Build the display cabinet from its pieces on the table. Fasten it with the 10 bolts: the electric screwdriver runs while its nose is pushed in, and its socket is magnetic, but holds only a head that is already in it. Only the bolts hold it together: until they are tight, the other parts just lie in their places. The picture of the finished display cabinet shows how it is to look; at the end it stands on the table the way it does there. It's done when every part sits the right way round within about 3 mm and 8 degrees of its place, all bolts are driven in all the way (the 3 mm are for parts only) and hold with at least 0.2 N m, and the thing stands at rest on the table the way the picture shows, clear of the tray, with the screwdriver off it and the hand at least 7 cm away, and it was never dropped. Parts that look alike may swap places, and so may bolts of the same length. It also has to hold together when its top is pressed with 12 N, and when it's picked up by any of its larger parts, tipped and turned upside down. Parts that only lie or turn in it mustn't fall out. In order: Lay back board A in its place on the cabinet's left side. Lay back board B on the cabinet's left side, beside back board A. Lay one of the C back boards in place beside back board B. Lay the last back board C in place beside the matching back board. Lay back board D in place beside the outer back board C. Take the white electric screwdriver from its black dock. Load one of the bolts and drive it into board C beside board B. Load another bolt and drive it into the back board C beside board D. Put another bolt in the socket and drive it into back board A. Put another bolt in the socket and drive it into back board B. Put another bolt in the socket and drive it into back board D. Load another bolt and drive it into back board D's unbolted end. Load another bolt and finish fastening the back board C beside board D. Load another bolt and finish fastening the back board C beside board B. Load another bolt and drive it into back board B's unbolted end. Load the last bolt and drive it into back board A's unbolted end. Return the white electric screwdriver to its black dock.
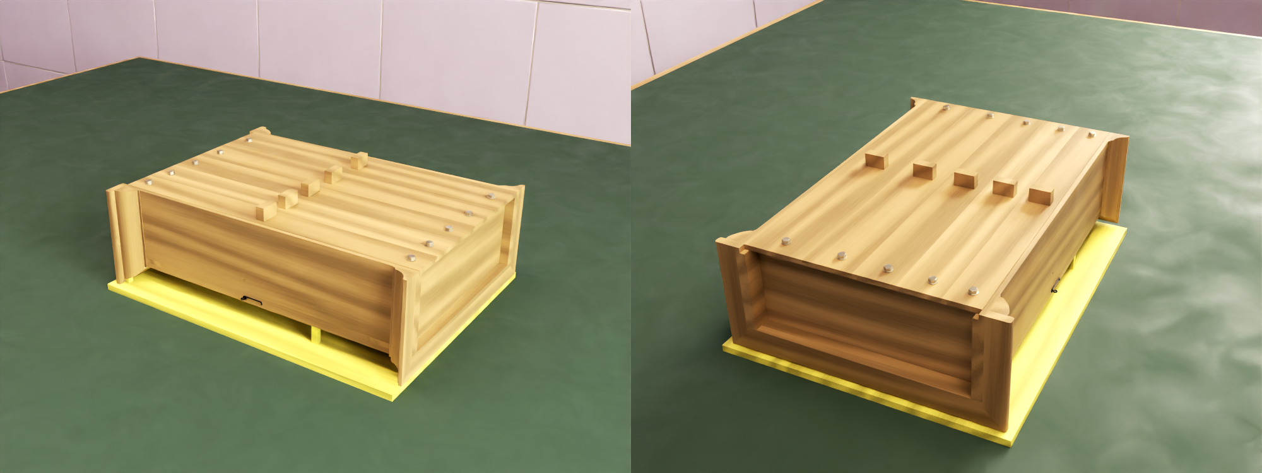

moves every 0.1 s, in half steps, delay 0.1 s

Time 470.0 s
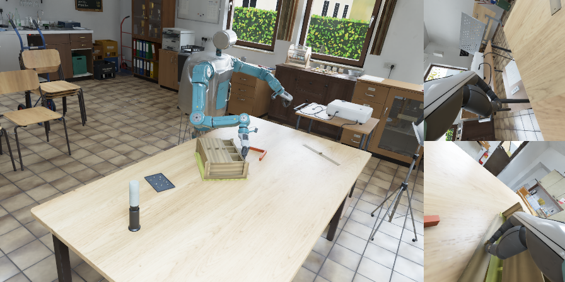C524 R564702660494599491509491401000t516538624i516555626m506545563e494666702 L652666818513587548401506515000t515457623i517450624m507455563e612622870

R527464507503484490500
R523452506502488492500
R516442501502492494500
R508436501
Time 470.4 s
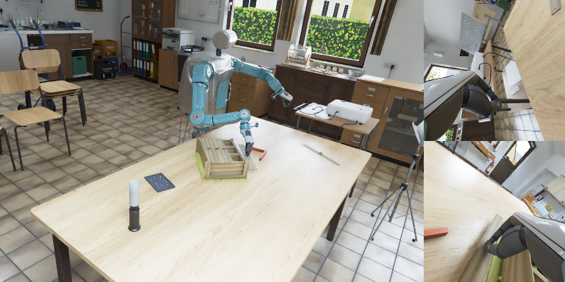C524 R570694662502600492518492402000t516538624i516555626m506545563e495664700 L652666818513587548401506515000t515457623i517450624m507455563e612622870

R502434501501498498500
R496438501
R490442497e505480478
R480448491
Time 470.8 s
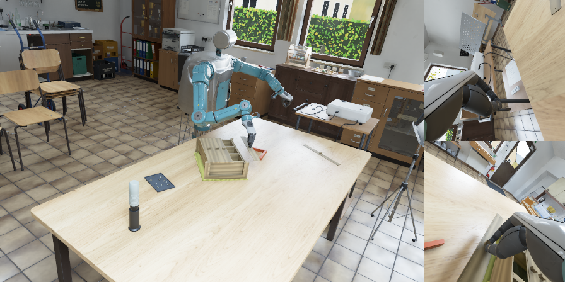C524 R570680662503600492520492402000t516538624i516555626m506545563e497661696 L652666818513587548401506515000t515457623i517450624m507455563e612621870

R470454484
R461464479
R454474474t501510496
R444488471
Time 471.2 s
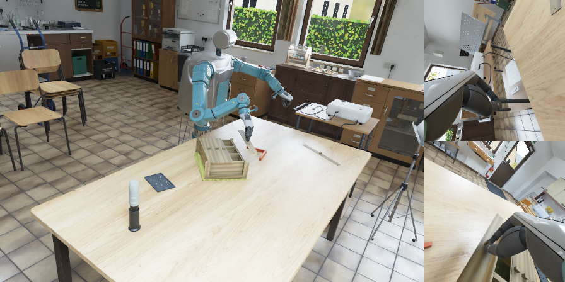C524 R563671658503600492520492402000t516538624i516555626m506545563e492658692 L652666818513587548401506515000t515457623i517450624m507455563e612621870

R440496470t501510497
R442498471
R444500471
R448506472
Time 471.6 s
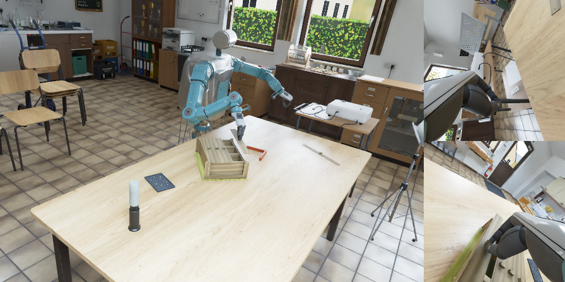C524 R550670652503600492520492402000t516538624i516555626m506545563e480657693 L652666818513587548401506515000t515457623i517450624m507455563e612621871

R456516475
R470528482
R484536491
R493530496
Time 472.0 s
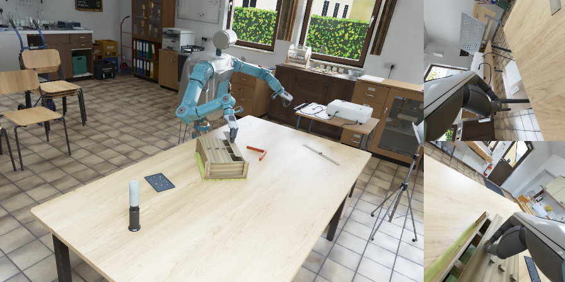C524 R542674647503600492520492402000t516538624i516555626m506545563e473658696 L652666818513587548401506515000t515457623i517450624m507455563e612621871

R498520499
hold
R500502500i502490496
hold
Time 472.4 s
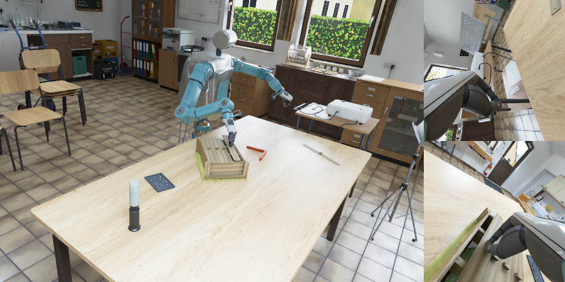C524 R542678647503600492520492402000t516538624i516555626m506545563e472658697 L652666818513587548401506515000t515457623i517450624m507455563e612621870

hold
hold
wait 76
Rt501511496
hold
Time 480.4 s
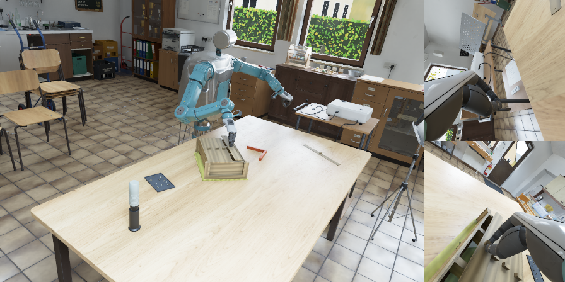C524 R541678647503600492520492402000t516538624i517555625m506545563e472658697 L652666818513587548401506515000t515457623i517450624m507455563e612621870

hold
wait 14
Rt501510497
hold
hold
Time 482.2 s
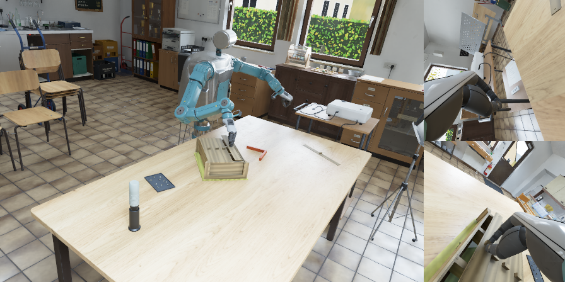C524 R541678647503600492520492402000t516538624i517555625m506545563e472658697 L652666818513587548401506515000t515457623i517450624m507455563e612621870

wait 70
Ri501491497
hold
hold
Rt502510497
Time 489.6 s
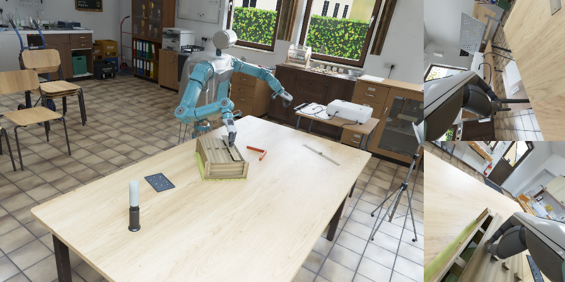C524 R541678647503600492520492402000t516538624i516556626m506545563e472658697 L652666818513587548401506515000t515457623i517450624m507455563e612621870

hold
hold
Ri501490496
hold
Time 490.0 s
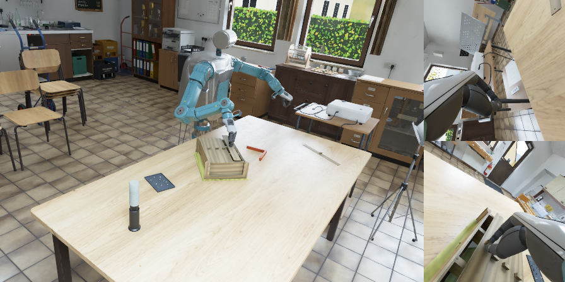C524 R541678647503600492520492402000t516538624i516556626m506545563e472658697 L652666818513587548401506515000t515457623i517450624m507455563e612621870

hold
hold
R499502502t501510496
R499504504496500499500
R497506503
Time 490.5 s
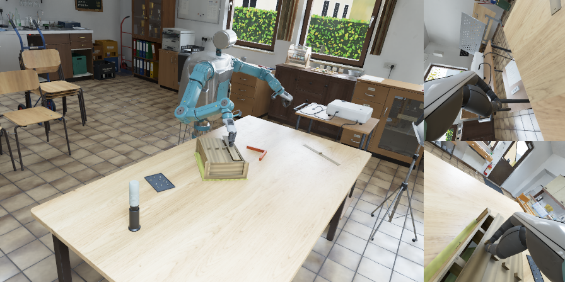C524 R541678647503600492520491402000t516538624i516556625m506545563e472659698 L652666818513587548401506515000t515457623i517450624m507455563e612621870

R498508499
R501510498
R500512500
R500510500
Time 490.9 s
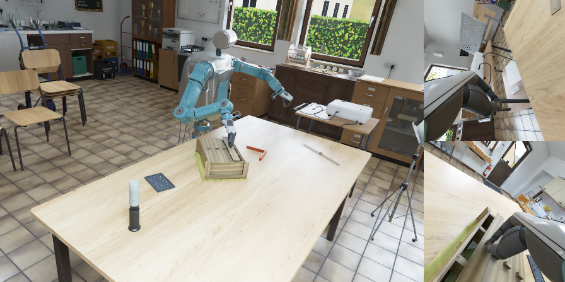C524 R541680647503599491520490402000t516538624i516556625m506545563e471659699 L652666818513587548401506515000t515457623i517450624m507455563e612621870

R500508500
R500506500
R499506502
R500508500
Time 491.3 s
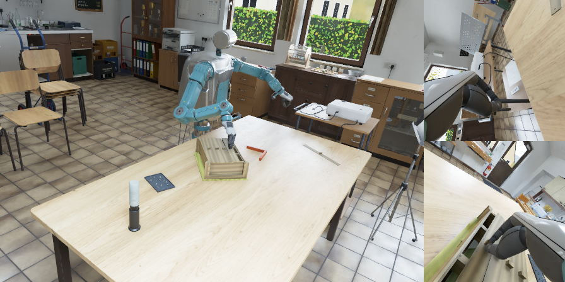C524 R541681647503600491520490402000t516538624i516556625m506545563e471660699 L652666818513587548401506515000t515457623i517450624m507455563e612621870

R503510499
R500500500t500508498i502491497 Li501506498m500500499
hold
hold
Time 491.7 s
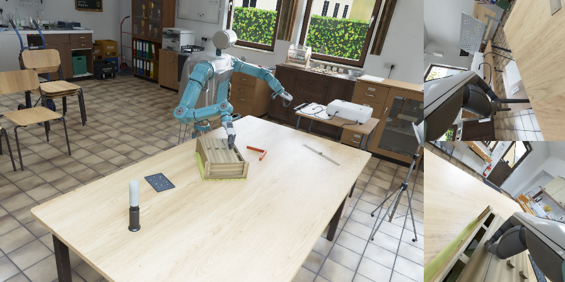C524 R541681647504599490520490402000t517540623i517552624m507546563e471660699 L652666818513587548401506515000t514457623i517449624m507454563e612621870

Lt502494498
Rt500506498
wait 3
R498508499
R496510499
hold
R496510499i500495498
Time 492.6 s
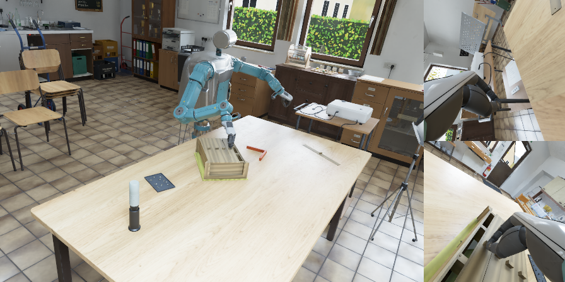C524 R541681647504599490520489403000t516542623i518550624m506545563e470660700 L652666818513587548401506515000t514457623i517450624m507455562e612621871

R494512498
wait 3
R498514499
R500514500
hold
Li501506497
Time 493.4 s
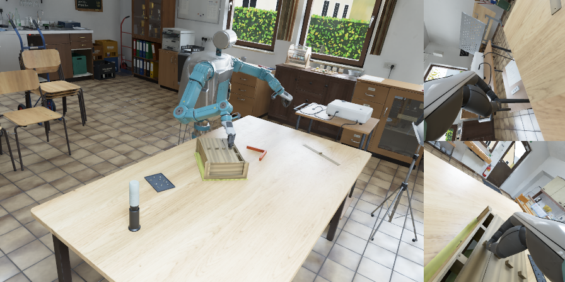C524 R541681647504599490520489403000t516542623i517550624m506545563e470660700 L652666818513587548401506515000t514457623i517450624m507455562e612621870

hold
Li501506498
hold
hold
hold
hold
hold
hold
hold
hold
hold
Lt503494498
hold
hold
hold
hold
hold
hold
hold
hold
R498514499
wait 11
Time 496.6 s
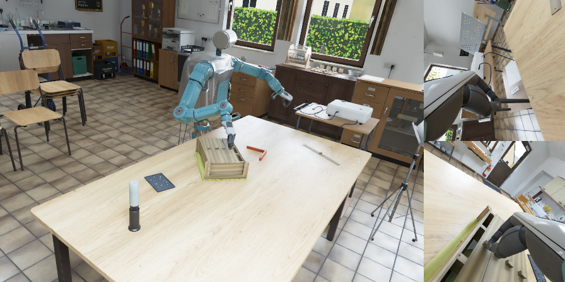C524 R541681647504599490520489403000t515543622i517550624m506545563e470660700 L652666818513587548401506515000t513456623i517451624m507455562e612621870

hold
hold
hold
hold
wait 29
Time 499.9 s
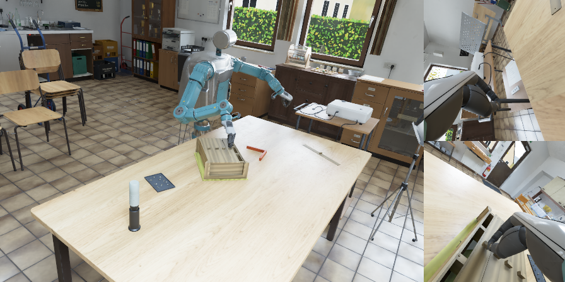C524 R541680647504599490520489403000t514543622i517551624m506545563e470660699 L652666818513587548401506515000t512456622i517450624m507455562e612621870

hold
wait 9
Li501507497
hold
hold
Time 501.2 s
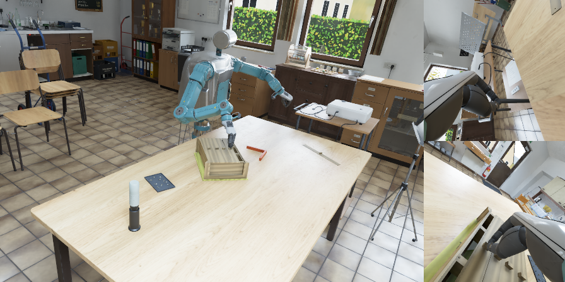C524 R541680647505599490520489403000t514542623i517550624m507546564e471660699 L652666818513587548401506515000t510454621i518452624m507454563e612621870

Lt506497500
Li500502499
hold
hold
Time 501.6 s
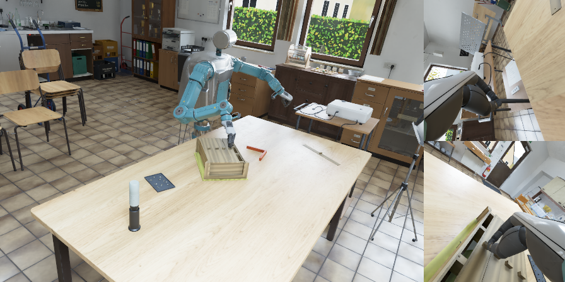C524 R541681647504599490520489403000t514543622i517550624m506546563e470660700 L652666818513587548401506515000t510453621i518456622m507455562e612621870

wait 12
R498512499
R498506499
R497502501
R499496502
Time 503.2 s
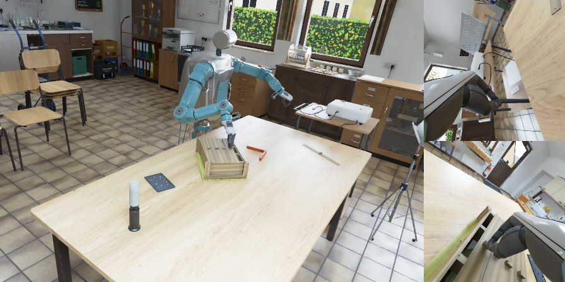C524 R541680647504599490520490402000t514543623i517550624m506545563e470660699 L652666818513587548401506515000t510453621i518456622m507455562e612621870

R504496501t501500499i500499499m500499502
R506498500t501493501i499508501m500498507
R504498499t500487502i498513502m500500508
Rt500488502i498512502m500500506
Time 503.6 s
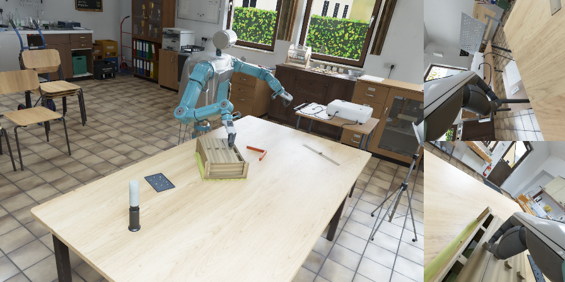C524 R541680647503600491520490402000t515537623i516557625m506544569e471660699 L652666818513587548401506515000t510453622i518456622m507455562e612621870

hold
Rm500500502
Rm500500502
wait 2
Rm500499501
hold
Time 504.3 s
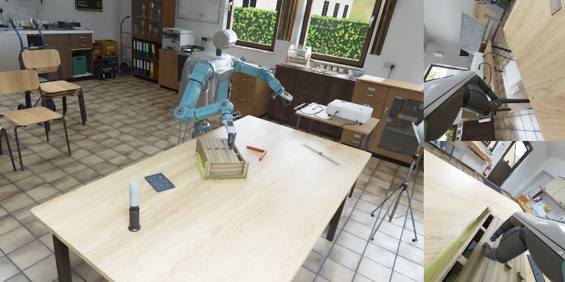C524 R542680647503599491520490402010t515529624i515564626m506543574e471660699 L652666818513587548401506515000t510453622i518456622m507455562e612621870

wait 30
R502502501502502501500
R502506501504504499500
R503508499504504499500
R501506498503502499500
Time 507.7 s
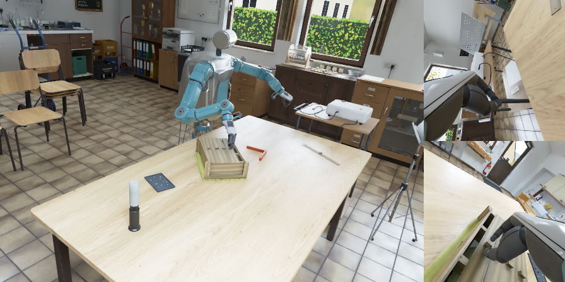C524 R542681647503600493518492402010t515529624i515564626m506543574e473660699 L652666818513587548401506515000t510453622i518456622m507455562e612621870

R500504500
R497504501
R500504500
hold
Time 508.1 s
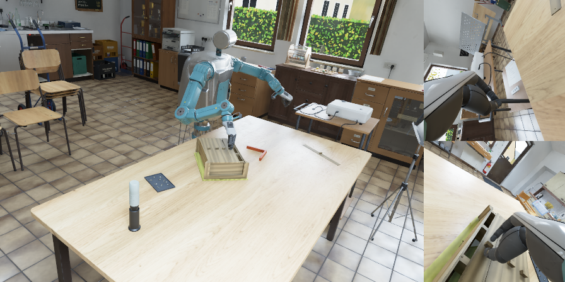C524 R542682647504600493517493402010t515529624i515564626m506543574e472660699 L652666818513587548401506515000t510453622i518456622m507455562e612621870

R500502500
hold
R498504499
R500504500
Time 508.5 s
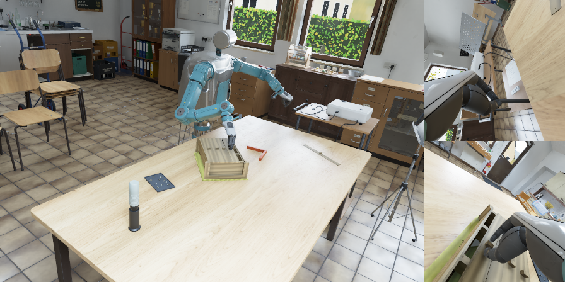C524 R542682647504600493517493402010t515529624i515564626m506543574e472660699 L652666818513587548401506515000t510453622i518456622m507455562e612621870

R500500500
hold
hold
Rt501500500
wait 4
Rt500505500i501494500
hold
Rt500505500i501493500
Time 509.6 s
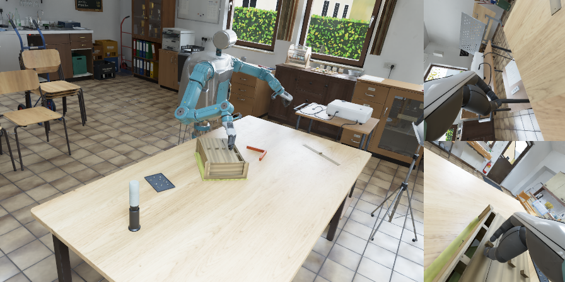C524 R542682647504600493517493402004t515532625i516560626m506543574e472660699 L652666818513587548401506515000t510453622i518456622m507455562e612621870

Rt500505500i501493500
Rt500505500i501493500
Rt500505500
Rt500503499i501494498
